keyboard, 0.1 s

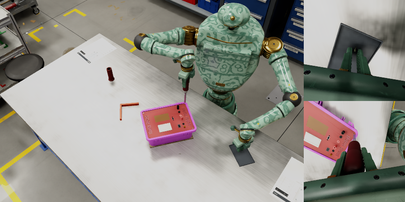R 132 1212 1148, 0 100 0, 53 0 85, 35. L 444 1506 865, 0 100 0, 91 0 42, 13. Base. Camera 1521, -4 76 64, 100 6 0

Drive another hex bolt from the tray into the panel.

R> x12 L> z8
